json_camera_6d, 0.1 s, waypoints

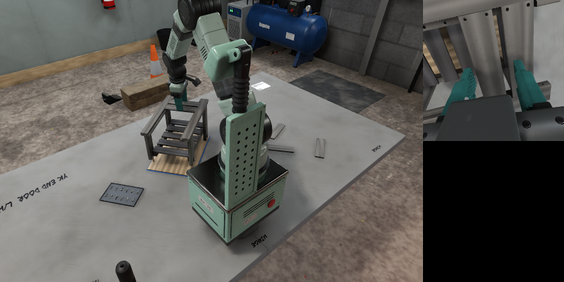R -130 -166 1287, 6 69 72, 22 -71 67, 54. Camera 1644, -2 -79 -61
{"arm": {"position": [-0.130, -0.166, 1.287], "rotation": [-0.974, -0.121, 0.191, 0.219, -0.713, 0.666], "gripper": 0.054}}

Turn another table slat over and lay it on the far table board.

{"arm": {"position": [-0.128, -0.169, 1.284], "rotation": [-0.974, -0.123, 0.191, 0.221, -0.710, 0.668], "gripper": 0.054}}
